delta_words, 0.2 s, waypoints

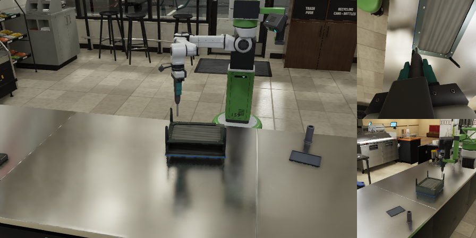R -8 688 1688, -1 100 0, 28 0 -96, 33. Base. Camera 965, 0 45 89, 100 1 0

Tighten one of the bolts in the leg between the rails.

R left 2 near 1 cw 1 close 10 B500500500
